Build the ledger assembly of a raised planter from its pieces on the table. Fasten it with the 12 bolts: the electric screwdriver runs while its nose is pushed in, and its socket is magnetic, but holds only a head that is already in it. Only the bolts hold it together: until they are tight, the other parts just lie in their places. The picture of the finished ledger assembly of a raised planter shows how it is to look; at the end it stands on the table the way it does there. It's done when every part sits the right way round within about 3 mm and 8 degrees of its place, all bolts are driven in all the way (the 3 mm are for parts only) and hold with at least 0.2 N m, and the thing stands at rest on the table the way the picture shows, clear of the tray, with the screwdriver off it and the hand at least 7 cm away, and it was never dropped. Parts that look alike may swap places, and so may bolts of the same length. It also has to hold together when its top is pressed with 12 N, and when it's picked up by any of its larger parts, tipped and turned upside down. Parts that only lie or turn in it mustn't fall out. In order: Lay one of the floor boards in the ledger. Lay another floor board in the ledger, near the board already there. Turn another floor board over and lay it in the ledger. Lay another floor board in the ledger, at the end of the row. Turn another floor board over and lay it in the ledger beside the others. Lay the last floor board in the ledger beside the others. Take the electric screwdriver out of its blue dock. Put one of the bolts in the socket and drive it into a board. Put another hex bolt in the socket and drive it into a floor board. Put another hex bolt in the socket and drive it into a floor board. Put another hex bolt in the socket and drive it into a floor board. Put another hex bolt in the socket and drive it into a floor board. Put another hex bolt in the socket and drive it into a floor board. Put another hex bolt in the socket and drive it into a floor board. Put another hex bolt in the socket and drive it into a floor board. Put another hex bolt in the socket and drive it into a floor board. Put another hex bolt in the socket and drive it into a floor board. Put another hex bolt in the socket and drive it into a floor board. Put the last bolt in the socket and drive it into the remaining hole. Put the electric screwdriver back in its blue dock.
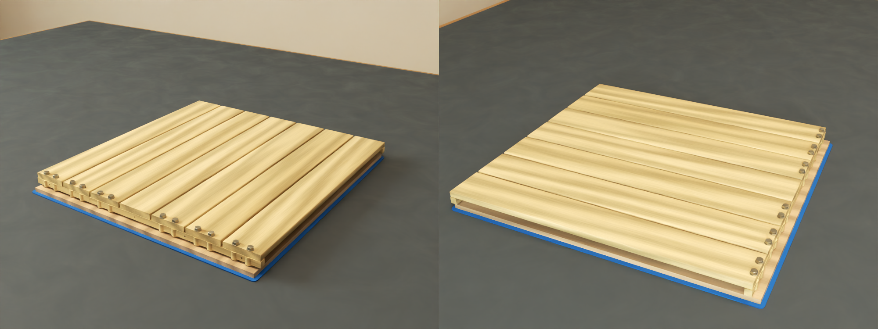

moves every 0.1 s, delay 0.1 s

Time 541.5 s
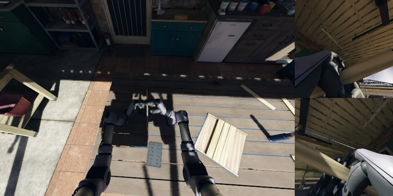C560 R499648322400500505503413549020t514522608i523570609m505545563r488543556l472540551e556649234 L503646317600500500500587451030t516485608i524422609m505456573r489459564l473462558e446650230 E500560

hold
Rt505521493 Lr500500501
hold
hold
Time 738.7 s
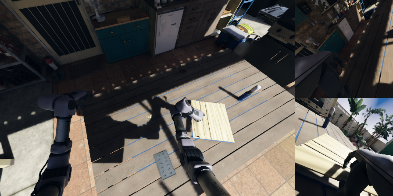C560 R595700324521598497594479473021t515522609i523570610m505545563r488543556l472540550e551643252 L404653333500600500482500402030t515485609i524422609m505456574r489460566l473462559e404641237 E500560

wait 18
Rt505521491
hold
hold
hold
hold
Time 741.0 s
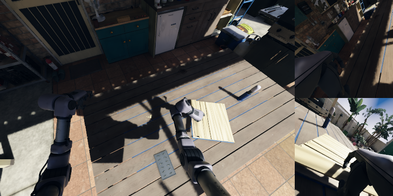C560 R595700324521598497594479473021t516522609i523570610m505545563r488543556l472540550e551643252 L404653333500600500482500402030t515485609i524422609m505456574r489460566l473462559e404641237 E500560

hold
hold
hold
hold
hold
hold
hold
hold
hold
Rt503521491
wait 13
R500501500501500500500
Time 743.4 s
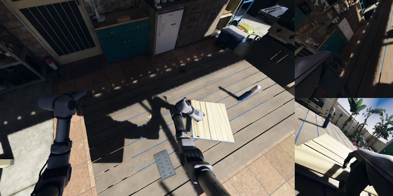C560 R595700324521598497594479473021t515522609i523570610m505545563r488543556l472540550e551643252 L404653333500600500482500402030t515485609i524422609m505456574r489460566l473462559e404641237 E500560

R499506499506498501500t504521491
R497510498509496501500
R497511497508496501500
R498509499505498501500
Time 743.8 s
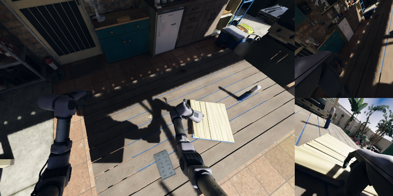C560 R594703323520598507595482475021t515522609i523571610m505545563r488543556l472540550e551646248 L404653333500600500482500402030t515485609i524422609m505456574r489460566l473462559e404640237 E500560

R500505500
R500502500
hold
hold
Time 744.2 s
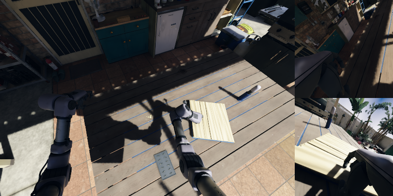C560 R594705323519598510596484475021t515522609i523571610m505545563r488543556l472540550e551647245 L404653333500600500482500402030t515485609i524422609m505456574r489460566l473462559e404640237 E500560

hold
R500500500
R500502500
R500503500
R500504500
R500504500
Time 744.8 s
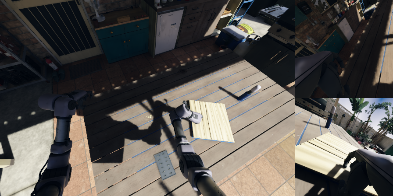C560 R594706323519598510596484475021t515522609i523571610m505545563r488543556l472540550e551647245 L404653333500600500482500402030t515485609i524422609m505456574r489460566l473462559e404641237 E500560

R500503500
R500500500
Rt504521492
hold
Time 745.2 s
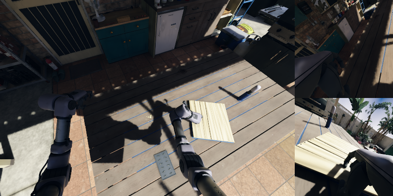C560 R594706323519598510596484475021t515522608i523571610m505545563r488543556l472540550e551647246 L404653333500600500482500402030t515485609i524422609m505456574r489460566l473462559e404641237 E500560

hold
hold
hold
hold
Rt505521492
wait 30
R501499500
R502499501
R502499501
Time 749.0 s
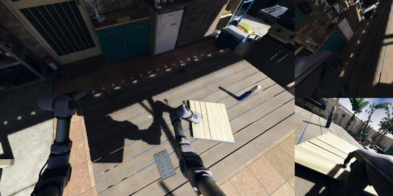C560 R594706323519598510596484476021t516522608i523571610m505545563r488543556l472540550e551647245 L404653333500600500482500402030t515485609i524422609m505456574r489460566l473462559e404641237 E500560

hold
hold
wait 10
Rt503521492
hold
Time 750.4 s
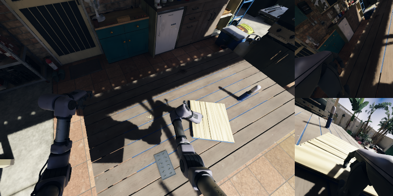C560 R595706324519598510596484475021t516522608i523571610m505545563r488543556l472540550e551647246 L404653333500600500482500402030t515485609i524422609m505456574r489460566l473462559e404641237 E500560

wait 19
Ri498480489
hold
hold
hold
hold
hold
hold
hold
hold
hold
hold
hold
hold
hold
hold
R499500499
R499499499
R499498499
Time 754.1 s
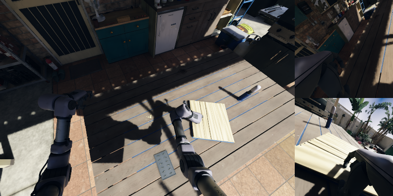C560 R595706323519598510596484475021t516522608i523570610m505545563r488543556l472540550e551647246 L404653333500600500482500402030t515485609i524422609m505456574r489460566l473462559e404641237 E500560

hold
hold
hold
Rt504521493
hold
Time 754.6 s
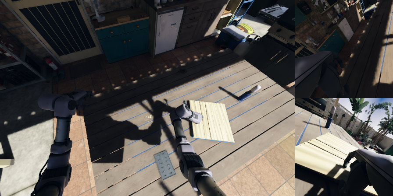C560 R594705323519598510596484475021t515522608i523570610m505545563r488543556l472540550e551647245 L404653333500600500482500402030t515485609i524422609m505456574r489460566l473462559e404641237 E500560

hold
Rt504521492
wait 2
R500501500
R500502500
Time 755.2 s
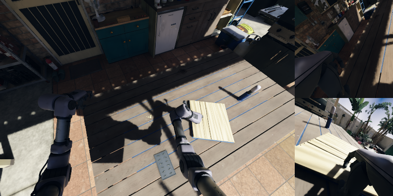C560 R594705323519598510596484475021t516522609i523570610m505545563r488543556l472540550e551647245 L404653333500600500482500402030t515485609i524422609m505456574r489460566l473462559e404641237 E500560

R500502500
R500502500
hold
hold
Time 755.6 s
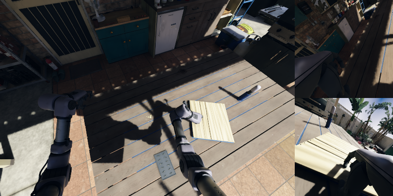C560 R594706323519598510596484475021t516522609i523570610m505545563r488543556l472540550e551647245 L404653333500600500482500402030t515485609i524422609m505456574r489460566l473462559e404641237 E500560

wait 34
Rt504518494i499483491
R500502499t503513496i499487494
Rt502508498i499492497
Rt501502500i500498500
Rt500499500i500501500
hold
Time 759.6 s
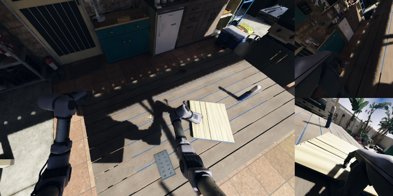C560 R594706323519598510596484475021t516522609i523571610m505545563r488543556l472540550e551647245 L404653333500600500482500402030t515485609i524422609m505456574r489460566l473462559e404641237 E500560

Rt499498500i500501499
Ri500501500
Rt500498500i500502500
Ri500502500m500499503r500499503l500499502
Rm500499505r500498504l500498504
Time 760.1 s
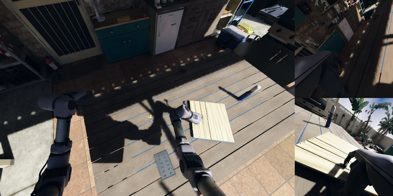C560 R594707323519598510596484475024t515520609i523573610m505545563r488543556l472540551e551647245 L404653333500600500482500402030t515485609i524422609m505456574r489460566l473462559e404640237 E500560

hold
Rt500499500i500502500
Rt500496500i501504500m500500503r500500503l500500502
Rm500499505r500499504l500499503
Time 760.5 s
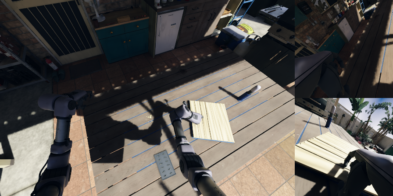C560 R594707323519598510596484475026t516519609i523574610m505544567r488541560l473539554e551647245 L404653333500600500482500402030t515485609i524422609m505456574r489460566l473462559e404641237 E500560

Rm500499505r500499505l500499504
Rm500500504
Rr500500503l500500502
hold
Rm500500501l500500501
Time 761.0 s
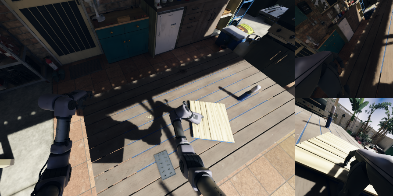C560 R594707323519598510596484475031t516515609i524578610m505544574r489540566l473538559e551647245 L404653333500600500482500402030t515485609i524422609m505456574r489460566l473462559e404641237 E500560

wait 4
R500493500
R501484500
R501477500
R500473500
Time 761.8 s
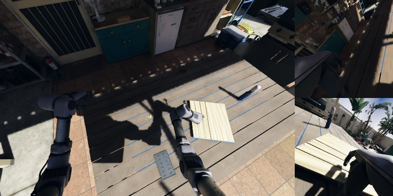C560 R594703323519598510596484475031t516515609i524578610m505543574r489540566l473538559e551648245 L404653333500600500482500402030t515485609i524422609m505456574r489460566l473462559e404641237 E500560

R499480500
hold
R500499500
hold
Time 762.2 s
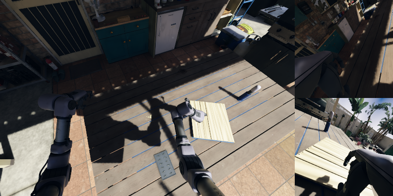C560 R594695323519598510596484475031t516515609i524578610m505544574r489540566l473538559e551648244 L404653333500600500482500402030t515485609i524422609m505456574r489460566l473462559e404641237 E500560

hold
hold
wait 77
R500497500500497500500
R501492502499490500500
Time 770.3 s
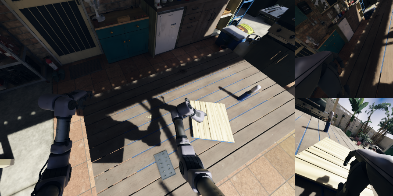C560 R594695323519598510596484476031t516515609i524578610m505544574r489540566l473538559e551648244 L404653333500600500482500402030t515485609i524422609m505456574r489460566l473462559e404641237 E500560

R501489503498484500500
R501488503498483500500
R501488502498483500500
R501488503498482500500
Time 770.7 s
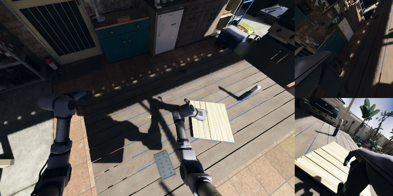C560 R595690324516598511599484498031t516515609i524578610m505544574r489540566l473538559e551650239 L404653333500600500482500402030t515485609i524422609m505456574r489460566l473462559e404640237 E500560

R501488503498483500500
R501487503498483500500
R502487502498483500500
R502488502498483500500
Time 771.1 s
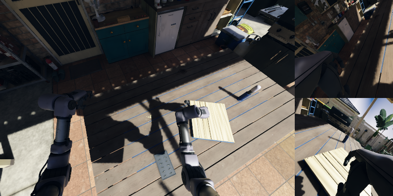C560 R595685326513598512595484525031t516515609i524578610m505544574r489540566l473538559e553652234 L404653333500600500482500402030t515485609i524422609m505456574r489460566l473462559e404640237 E500560

R502488502498483501500
R501487502498482501500
R501487503498482500500
R501488503497483500500
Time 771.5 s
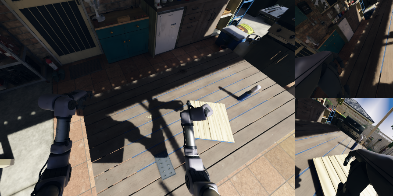C560 R595679327509599512583486553031t516515609i524578610m505544574r489540566l473538559e558654229 L404653333500600500482500402030t515485609i524422609m505456574r489460566l473462559e404640237 E500560

R501487503498484500500
R501486503498483501500
R502487503498483501500
R502487504498483500500
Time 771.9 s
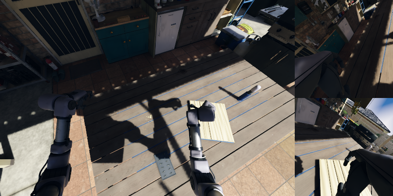C560 R596673328506599510567489573031t516515609i524578610m505544574r489540566l473538559e564653228 L404653333500600500482500402030t515485609i524422609m505456574r489460566l473462559e404640237 E500560

R501487504498482500500
R501487503498483501500
R501487502498483501500
R501487503497483501500
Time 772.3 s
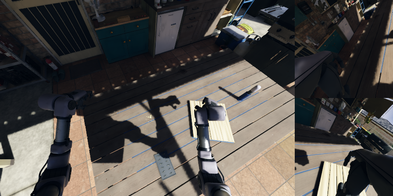C560 R596668329503600508548491587031t516515609i524578610m505544574r489540566l473538559e571652229 L404653333500600500482500402030t515485609i524422609m505456574r489460566l473462559e404640237 E500560

R501487504497483501500
R502487504498483500500
R502487503498482500500
R501488503498483501500
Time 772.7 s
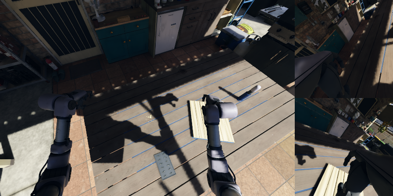C560 R597662331502600505523494597031t516515609i524578610m505544574r489540566l473538559e581649230 L404653333500600500482500402030t515485609i524422609m505456574r489460566l473462559e404640237 E500560

R501488503498483501500
R501486503498483501500
R501486503498484501500
R501487503498483501500
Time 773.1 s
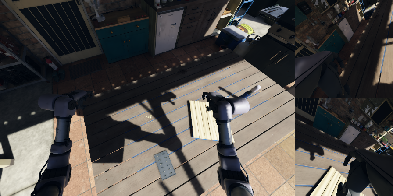C560 R597657332500600502497498600031t516515609i524578610m505544574r489540566l473538559e591644233 L404653333500600500482500402030t515485609i524422609m505456574r489460566l473462559e404640237 E500560

R500491502498487501500
hold
hold
hold
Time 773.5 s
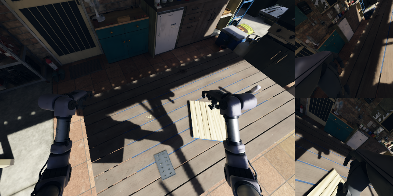C560 R597653332499600500482500598031t516515609i524578610m505544574r489540566l473538559e597640236 L404653333500600500482500402030t515485609i524422609m505456574r489460566l473462559e404641237 E500560

hold
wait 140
B502498497
B506493490
B512485480
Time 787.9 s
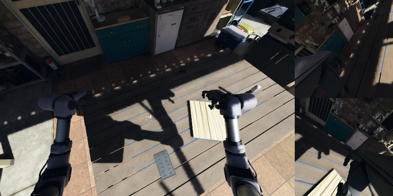C560 R597654332499600500483500599031t516515609i524578610m505544574r489540566l473538559e597640236 L405653333500600500482500402030t515485609i524422609m505456574r489460566l473462559e404640237 E500560

B518478471
B523472462
B528466454
B532460447
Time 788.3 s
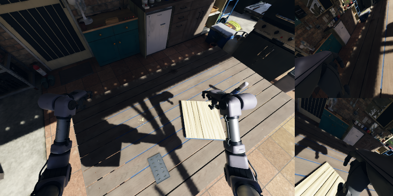C560 R600653330499600500484499599031t516515609i524578610m505544574r489540566l473538559e599640234 L408653333500600500481500402030t515485609i524422609m505456574r489460566l473462559e406640237 E500560

R502499501 B535455441
B537453438
B539449433
B540448431
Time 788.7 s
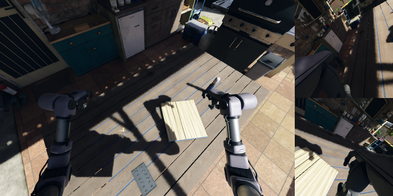C560 R603653331499600500484499599031t516515609i524578610m505544574r489540566l473538559e602639235 L411652334500600500481500402030t515485609i524422609m505456574r489460566l473462559e409640238 E500560

B541447430
B541446430
B540447430
B540448431
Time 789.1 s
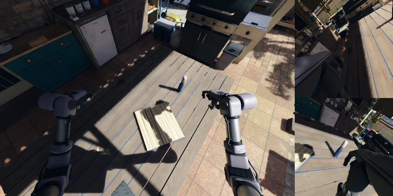C560 R602648329499600501485499599031t516515609i524578610m505544574r489540566l473538559e600635232 L410648333500600500480500402030t515485609i524422609m505456574r489460566l473462559e407635237 E500560

B538451435
B535454439
B531460447
B528466454
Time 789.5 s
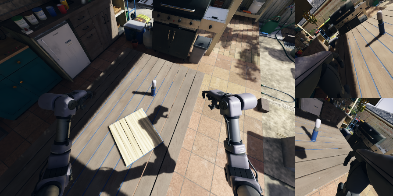C560 R602652331499600501484499599031t516515609i524578610m505544574r489540566l473538559e600639234 L409652335500600500481500402030t515485609i524422609m505456574r489460566l473462559e407639238 E500560

B524471461
B518478470
B513484478
B508491488
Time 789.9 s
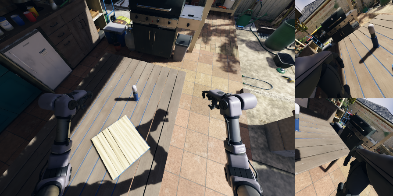C560 R600651332499600500484499599031t516515609i524578610m505544574r489540566l473538559e600638235 L408651334500600500481500402030t515485609i524422609m505456574r489460566l473462559e407638239 E500560

hold
hold
hold
hold
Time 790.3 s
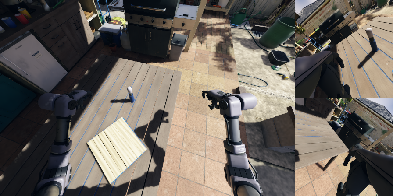C560 R593653327499600500482500598031t516515609i524578610m505544574r489540566l473538559e593640230 L400653326500600500483500401030t515485609i524422609m505456574r489460566l473462559e401641230 E500560

hold
hold
hold
hold
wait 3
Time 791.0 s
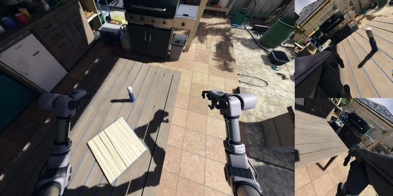C560 R596650331499600500482500598031t516515609i524578610m505544574r489540566l473538559e596637234 L403650330500600500483500401031t515485609i524422610m505456574r489460566l473462559e403638234 E500560

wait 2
Lt500501502i500498504m500500502r500500501
Lt500506510i501491512m500497518r500502510l500501504
Lt500516514i501480515m500478541r500496532l501502521
Lt500523512i502478511m500456546r498464553l497482544
Lt500520505i502483503m500446533r495437545l490446543
Lm500457512r495438523l487438524
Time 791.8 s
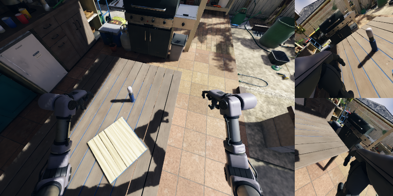C560 R596650331499600500482500598031t516515609i524578610m505544574r489540566l473538559e596637234 L403650330500600500483500401075t515504624i525399625m505428620r488446611l473458593e403638234 E500560

Lm500476501r497468503l491456503
Lt500503500m500490499r499487498l496481494
Ll498492496
Lm500498500
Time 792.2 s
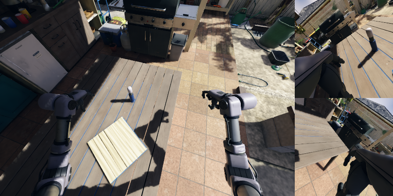C560 R596650331499600500482500598031t516515609i524578610m505544574r489540566l473538559e596637234 L403650330500600500483500401096t515511623i526394624m505395625r484398622l461403606e403638234 E500560

Lm500499500r500498500
L504501503501499495500
L510503507502497488500
L513504509502496484500
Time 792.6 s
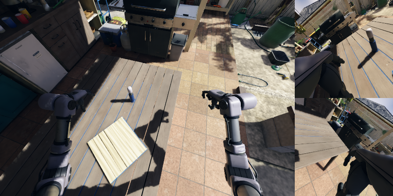C560 R596650331499600500482500598031t516515609i524578610m505544574r489540566l473538559e596637234 L404650331503600501484501401096t515512623i526394624m505394625r484393622l460398603e403637234 E500560

L515505510503496483500
L515505510503496482500
L515506510503496482500
L515506510503496482500
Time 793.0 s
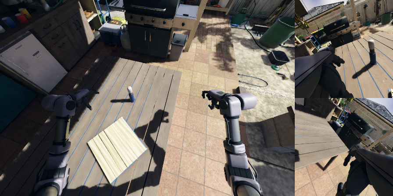C560 R596650331499600500482500598031t516515609i524578610m505544574r489540566l473538559e596637234 L411652335528596505491508401096t515512623i526394624m505394625r484393622l460398603e402637233 E500560

L516506510503496482500
L516505510503496482500
L516505510503496482500
L516506510503496482500
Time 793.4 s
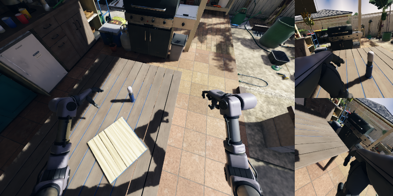C560 R596650331499600500482500598031t516515609i524578610m505544574r489540566l473538559e596637234 L419654340553584511499513401096t515512623i526394624m505394625r484393622l460398603e402638232 E500560

L516507510503496482500
L516507510503496483500
L516507510503496483500
L517508510503496482500
